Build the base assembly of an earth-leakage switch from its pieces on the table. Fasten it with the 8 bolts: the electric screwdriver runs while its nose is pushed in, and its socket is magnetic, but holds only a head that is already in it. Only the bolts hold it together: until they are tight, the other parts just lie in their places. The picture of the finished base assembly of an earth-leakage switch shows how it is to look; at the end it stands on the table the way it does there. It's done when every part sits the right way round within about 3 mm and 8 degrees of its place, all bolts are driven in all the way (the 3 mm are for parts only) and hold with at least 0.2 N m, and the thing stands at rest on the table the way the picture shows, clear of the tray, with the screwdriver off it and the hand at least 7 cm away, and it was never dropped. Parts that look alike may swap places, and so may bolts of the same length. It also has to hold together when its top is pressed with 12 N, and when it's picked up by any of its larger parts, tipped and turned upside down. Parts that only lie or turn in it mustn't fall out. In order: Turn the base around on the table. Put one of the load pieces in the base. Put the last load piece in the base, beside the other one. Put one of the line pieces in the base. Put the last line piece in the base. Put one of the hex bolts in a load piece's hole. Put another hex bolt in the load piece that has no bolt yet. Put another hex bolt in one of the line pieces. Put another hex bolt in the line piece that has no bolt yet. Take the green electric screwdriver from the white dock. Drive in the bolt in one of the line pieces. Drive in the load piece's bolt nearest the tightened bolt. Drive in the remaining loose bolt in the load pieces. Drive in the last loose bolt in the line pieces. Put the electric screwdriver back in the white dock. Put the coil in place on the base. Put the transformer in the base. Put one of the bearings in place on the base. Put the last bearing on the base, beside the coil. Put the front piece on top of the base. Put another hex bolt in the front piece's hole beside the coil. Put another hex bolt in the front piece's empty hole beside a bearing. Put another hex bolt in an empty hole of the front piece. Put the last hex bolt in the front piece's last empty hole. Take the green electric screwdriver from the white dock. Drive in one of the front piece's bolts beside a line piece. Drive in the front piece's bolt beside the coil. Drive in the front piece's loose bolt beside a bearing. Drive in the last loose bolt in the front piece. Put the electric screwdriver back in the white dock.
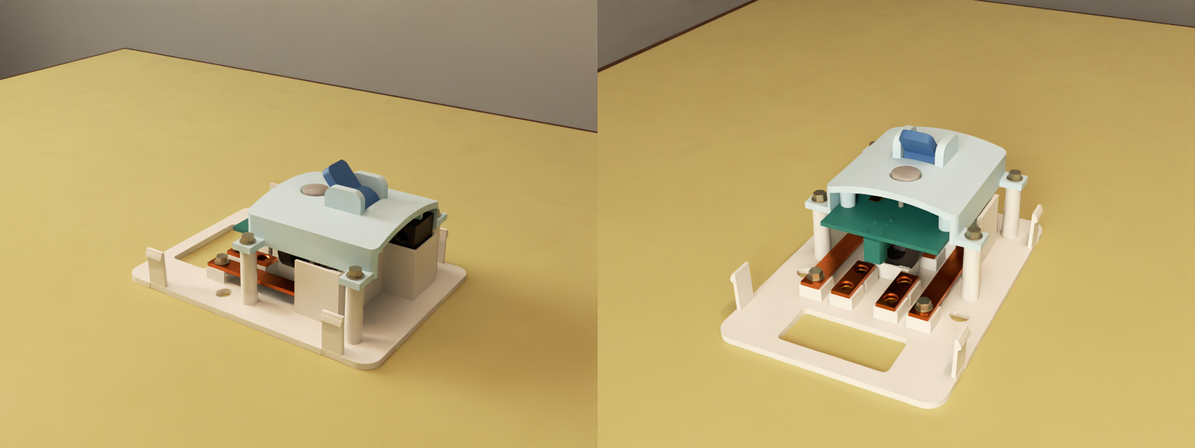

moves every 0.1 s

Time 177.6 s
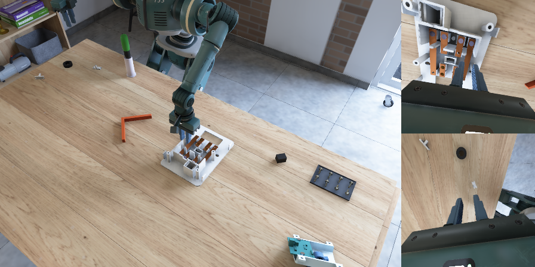C548 R351692589501600500534500594024e334659659 L486738454500600500418500557018e519636503

hold
L500498500
hold
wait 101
L500499501
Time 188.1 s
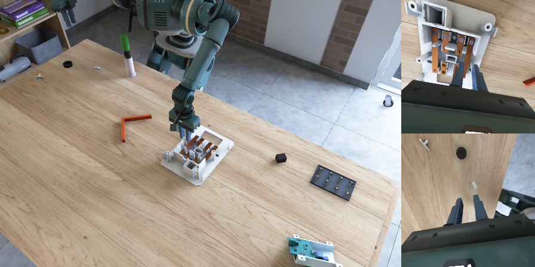C548 R351692589501600500534500594024e334659659 L486736455500600500418500557018e520635503

L499497503500502500500
L499493508500506500500
L498487514500511500500e516495507
L497481521500516500500
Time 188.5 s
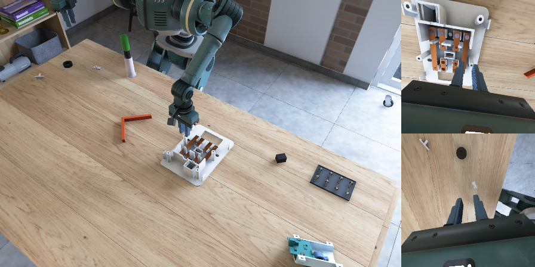C548 R351692589501600500534500594024e334659659 L485732459500600500425500566018e523633505

L496475527500520500500e522488515
L495471531500523500500
L495469533500524500500
L496469533501525500500
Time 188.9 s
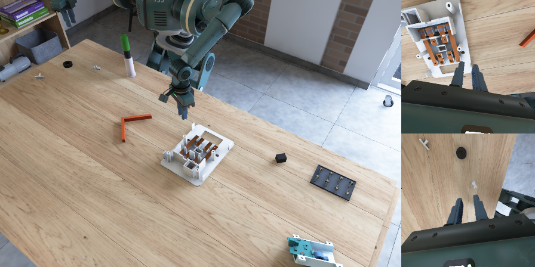C548 R351692589501600500534500594024e334659659 L483719472500600499451501587018e532627513

L495469534501526499500
L495468534501526499500
L495468534501525500500
L494469534501525500500
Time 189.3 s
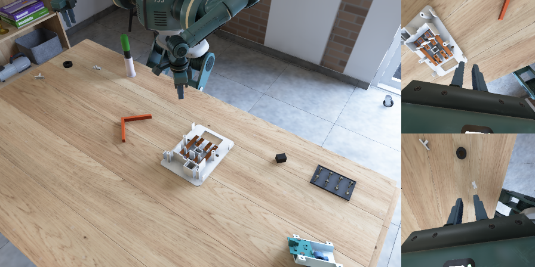C548 R351692589501600500534500594024e334659659 L481706486500600500487500599018e540623521

L494470534501525500500
L495473532501523500500
L497477527501519500500
L498482520501514500500
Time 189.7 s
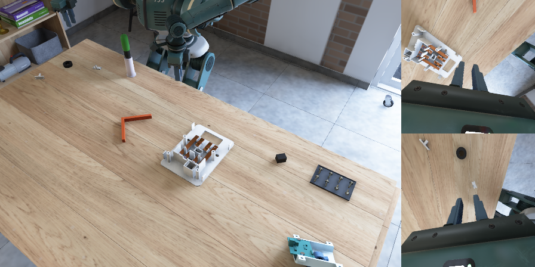C548 R351692589501600500534500594024e334659659 L479695499500600500518500598018e545622528

L498488513500510500500
L498493507500506500500
hold
hold
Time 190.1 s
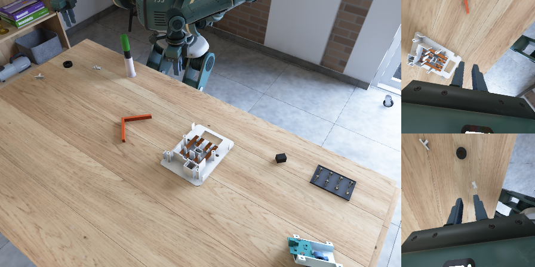C548 R351692589501600500534500594024e334659659 L479692501500600499526500597018e546622529

hold
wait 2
B500501500
B500505500
B500512500
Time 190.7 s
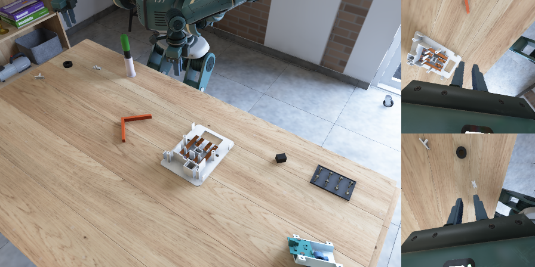C548 R352692589501600500534500594024e334659658 L480692501500600500525500597018e547622529

B500518500
B500523500
B500528500
B500532500
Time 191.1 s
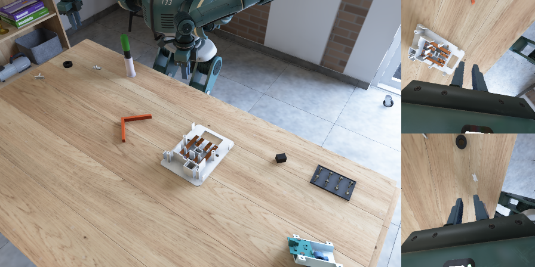C548 R360692583501600500534500594024e342659653 L488692495500600500525500597018e555621524

B500534500
B500536500
B500536500
B500536500
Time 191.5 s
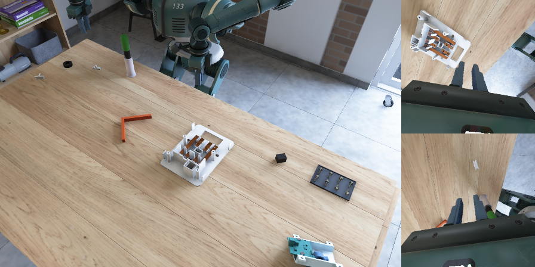C548 R373692574501600500534500594024e354659645 L501692486500600500525500597018e567622515

B500534500
B500532500
B500528500
B500524500
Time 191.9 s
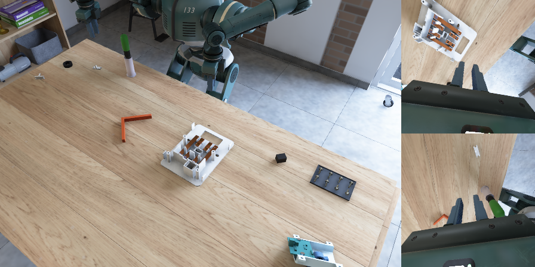C548 R384692567501600500534500594024e365659637 L512692479500600500525500597018e578622507

B500519500
B500513500
B500507500
hold
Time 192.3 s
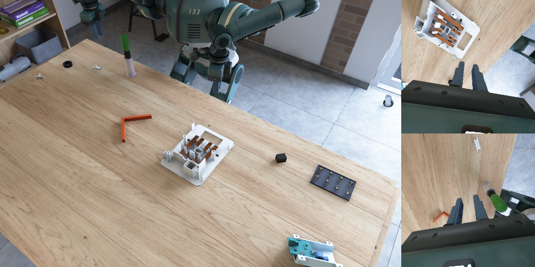C548 R388692564501600500534500594024e371659634 L516692476500600500525500597018e583622504

hold
hold
hold
hold
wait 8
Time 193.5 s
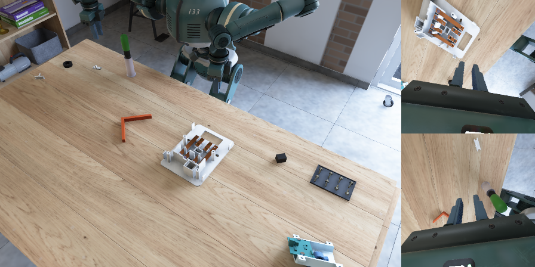C548 R388692564501600500534500594024e371659634 L516692476500600500525500597018e583622504

L503502498499499500500
L508504496499497501500
L516508492498494502500
L524512488496491502500
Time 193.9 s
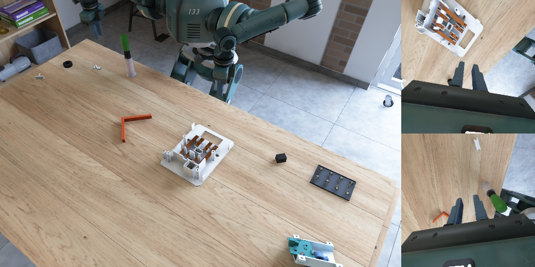C548 R388692564501600500534500594024e371659634 L520695474498600497519503598018e587624505

L532516483495488503500
L538519480494486504500e529522519
L542521478494484504500
L544521477494483504500
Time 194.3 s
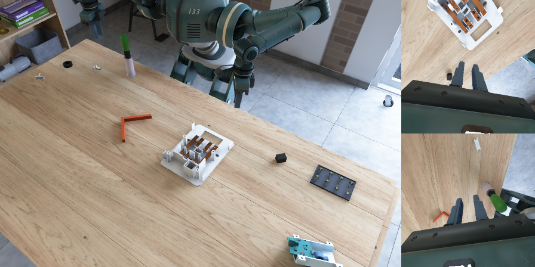C548 R388692564501600500534500594024e371659634 L536703465494599489498511599018e599633513

L544521476494483505500
L544520476494484505500
L544520477494484506500
L545520476494484506500
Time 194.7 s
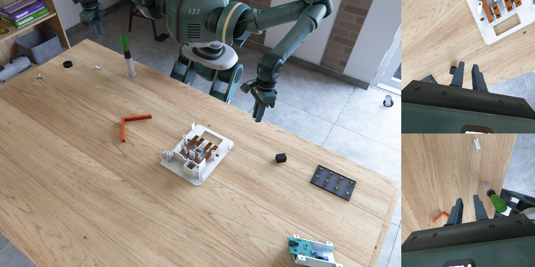C548 R388692564501600500534500594024e371659634 L555712456489597478473518595018e604634523

L544520476494484506500
L544520477495484507500
L544521477495484508500
L543521476495484508500
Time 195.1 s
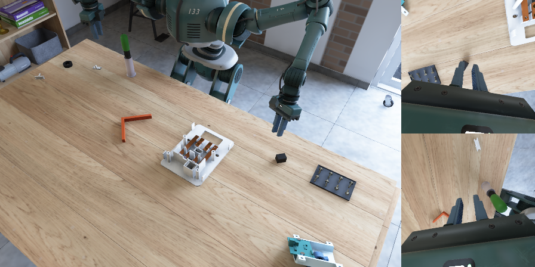C548 R388692564501600500534500594024e371659634 L574721446485594468450520584018e606636526

L543521476495485508500
L543521477496485509500
L543521478496485509500
L544521478496485509500
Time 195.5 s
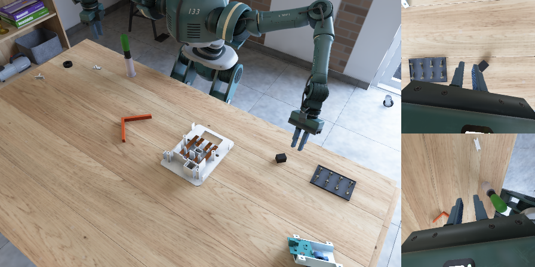C548 R388692564501600500534500594024e371659634 L592730436480589459430517570018e609645525

L543520477496486510500
L543519477496486510500
L542519478497486510500
L541519479497487510500
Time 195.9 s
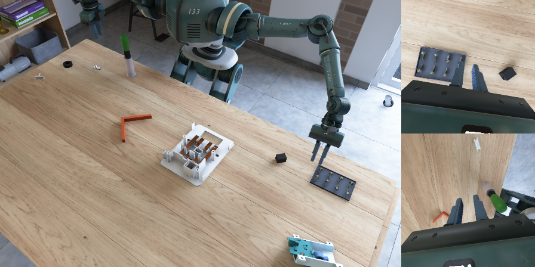C548 R388692564501600500534500594024e371659634 L610738427476584451416508553018e611657521

L536516481497489509500
L529513485498491507500
L519509491499494505500
L511505494499496503500
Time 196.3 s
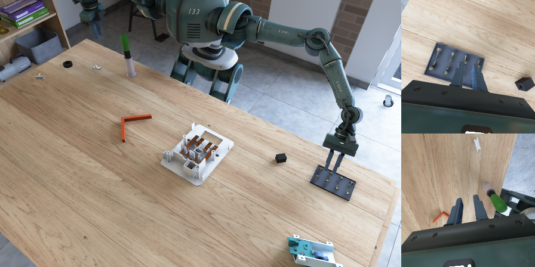C548 R388692564501600500534500594024e371659634 L621743421474580446410500544018e609666514

L506502497
hold
hold
hold
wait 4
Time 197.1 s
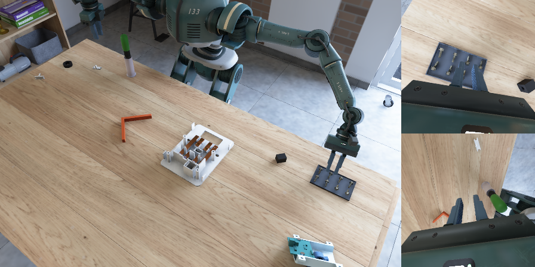C548 R388692564501600500534500594024e371659634 L622744421474579445409500543018e609667513

L499502499
L498505498
L497509495501501500500
L496513493
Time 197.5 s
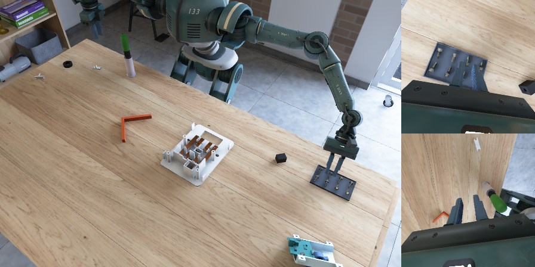C548 R388692564501600500534500594024e371659634 L621746419474580446410500543018e608668511

L496515492501501499500
L497514494
L498512495
L499510496
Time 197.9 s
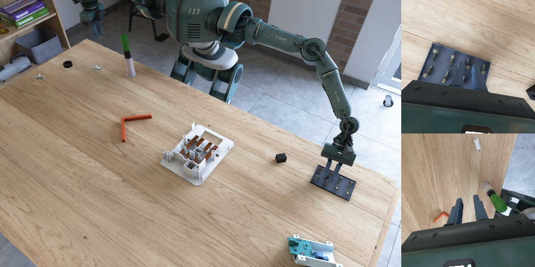C548 R388692564501600500534500594024e371659634 L620752417474580446410500544018e605670505

L499508496
L499506497
hold
hold
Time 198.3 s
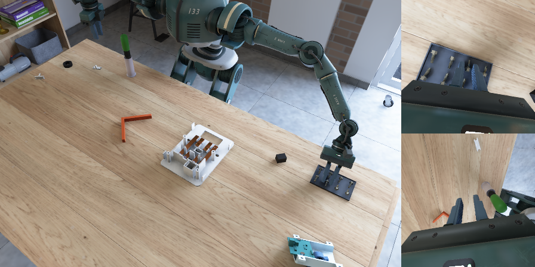C548 R388692564501600500534500594024e371659634 L619754416474580446410500544018e603672503

L499502500500500500482
hold
L500502500
hold
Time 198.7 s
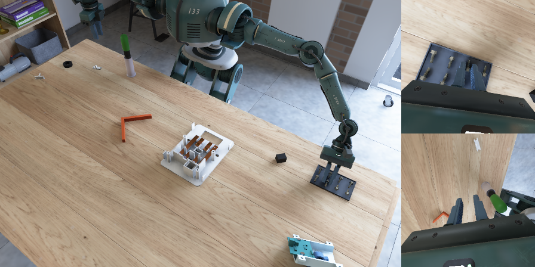C548 R388692564501600500534500594024e371659634 L619754416474580446410500544013e603672503

hold
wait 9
L500500500
L500496500
L498488500500501500500
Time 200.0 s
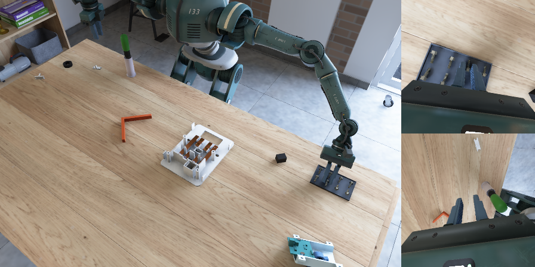C548 R388692564501600500534500594024e371659634 L619753416474580446410500544013e604671503

L496480501499503499500
L491475503498506497500
L484473504497510495500e512492523
L475473506496516493500
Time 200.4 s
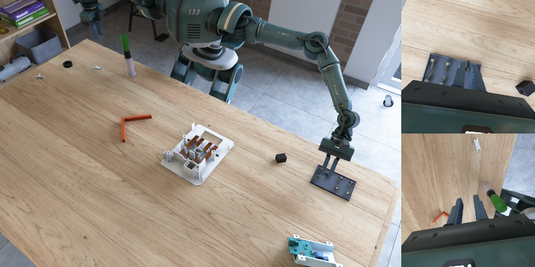C548 R388692564501600500534500594024e371659634 L614742417473580447416507554013e608668511

L468475507494520491500
L463479508492523489500
L460483509492525488500
L460487509492526488500
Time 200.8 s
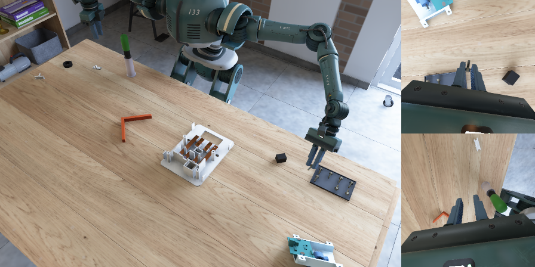C548 R388692564501600500534500594024e370659633 L598734421468579448442527577013e611664519

L460489509491526489500
L460491509490526489500
L459494509490525489500
L459495509490525489500e501502503
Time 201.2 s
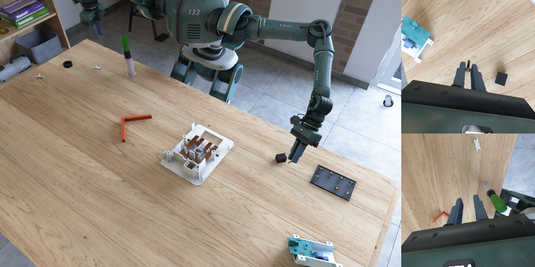C548 R388692564501600500534500594024e370659633 L581730424463578450479545587013e612662522

L460496509490525489500
L460496509489525489500
L460497510489525489500
L460498510489525490500
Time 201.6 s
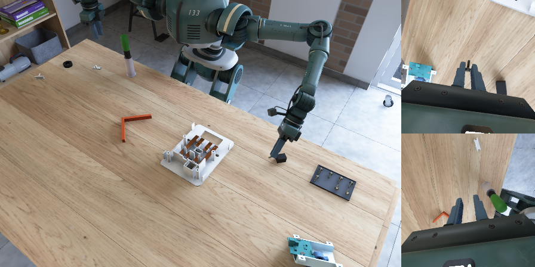C548 R388692564501600500534500594024e370660633 L564729428457577452519559578013e612662522

L460498509488524490500
L460499509487524490500
L459500510487524490500
L459500510487525490500
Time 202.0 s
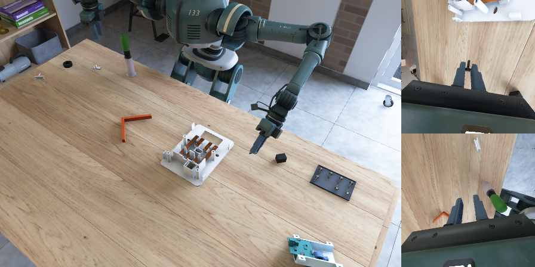C548 R388692564501600500534500594024e370660633 L547728432452575454553566553013e611663518

L460500510487524490500
L460502510487524491500
L460504510486524491500
L460505510485524491500
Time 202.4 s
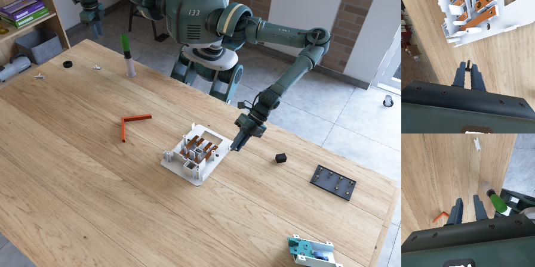C548 R388692564501600500534500594024e370660633 L530729436447573457575564516013e608665512

L460506510485523491500
L460508509485523491500
L461511509485523491500
L462514510485522492500
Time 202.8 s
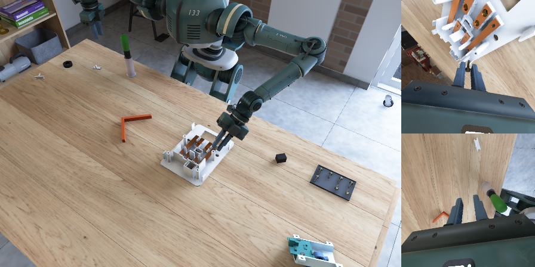C548 R388692564501600500534500594024e370660633 L513733440443571460582552476013e604669503

L465516509486521493500
L470519507488517494500e484509480
L477519505490513495500
L485518505494508497500
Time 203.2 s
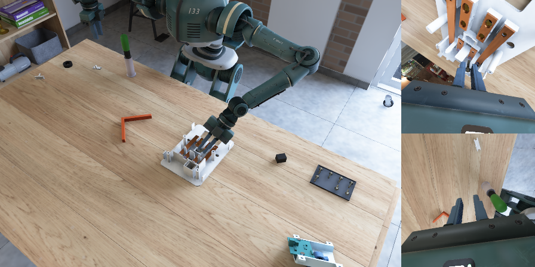C548 R388692564501600500534500594024e371659634 L501741443439570462577539450013e597673495

L493516503497505499500
L497510500
L499506500
L500502500500500499500
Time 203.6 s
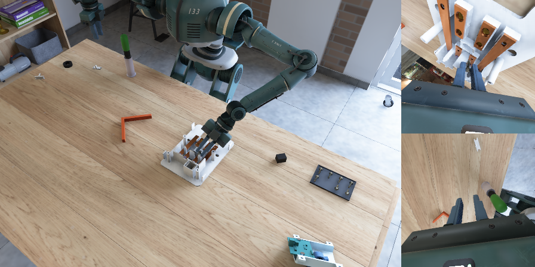C548 R388692564501600500534500594024e371659634 L500745443438570463575538447013e595675493

L500501500
hold
L500500500
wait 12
L500501500
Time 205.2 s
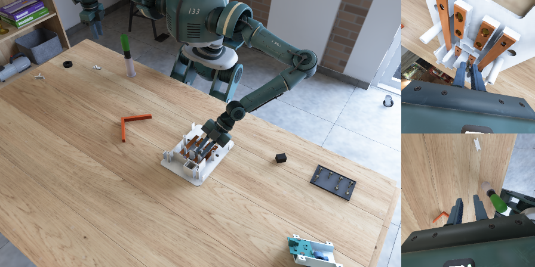C548 R388692564501600500534500594024e371659634 L500745443439570463576538447013e595676493

L500502499500499500500
L499503499
L499504499
L500504498
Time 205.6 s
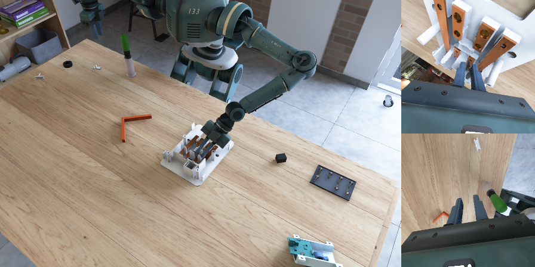C548 R388692564501600500534500594024e371659634 L500747443439570462576538447013e595676492

L501504498500499500500
L501502499498499498500
L500501500496500495500
L499500501494500491500
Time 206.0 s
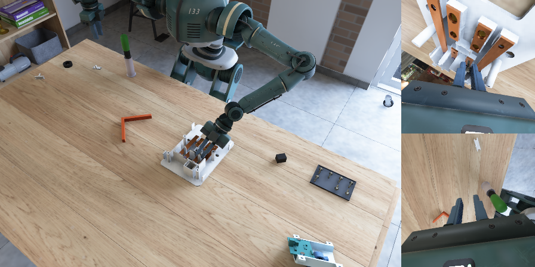C548 R388692564501600500534500594024e371659634 L500747442443571459578532446013e594677492

L498501502491500487500
L498501502490500486500
L498500501490500486500
L499499500492500488500
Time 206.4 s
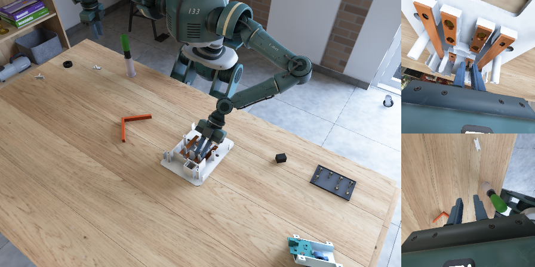C548 R388692564501600500534500594024e371659634 L499747443458575449582508444013e591679489

L499499501494500491500
L500500500496500495500
hold
hold
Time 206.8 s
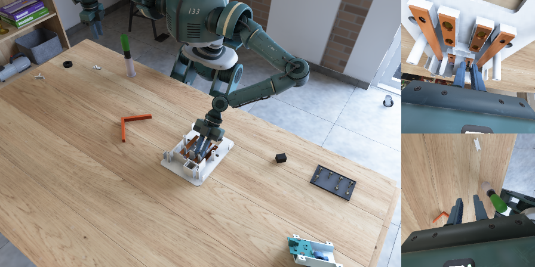C548 R388692564501600500534500594024e371659634 L499747443463575446583500444013e589681487

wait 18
L499501500
L499502500
L500503500
L500503500
